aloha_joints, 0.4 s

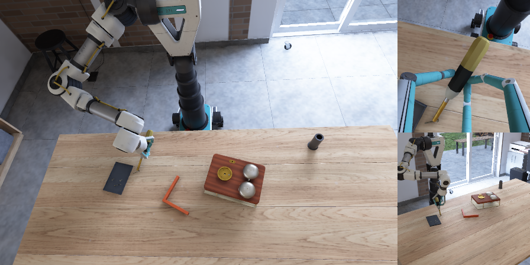R joints 60 44 -79 111 84 -100 -7, 411 -188 810, -38 -5 -92, 26 95 -16, 18, tips 0 -24 198, 3 11 195, -4 11 195. Torso joints 393. Base. Camera 908 167 1808, -49 -9 -86, -2 100 -9
[1.047, 0.775, -1.378, 1.931, 1.472, -1.738, -0.122, 0.10, 0.000, -0.024, 0.198, 0.003, 0.011, 0.195, -0.004, 0.011, 0.195, 0.393, 0.000, 0.000, 0.000]

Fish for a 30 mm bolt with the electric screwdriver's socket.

[1.052, 0.818, -1.364, 2.004, 1.495, -1.753, -0.090, 0.12, 0.000, 0.009, 0.186, -0.018, -0.010, 0.182, 0.018, -0.010, 0.182, 0.393, 0.000, 0.000, 0.000]
